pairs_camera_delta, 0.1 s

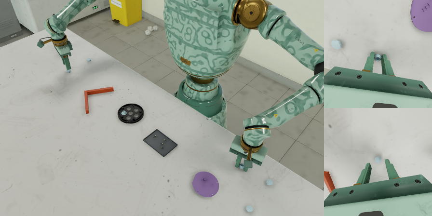R -468 -215 1375, 0 71 71, -53 -60 60, 40. L 289 208 1007, -1 70 71, -85 -38 36, 21. Camera 1630, 0 -71 -71

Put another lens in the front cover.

L: position x=+0 y=-2 z=-2 grip=-2
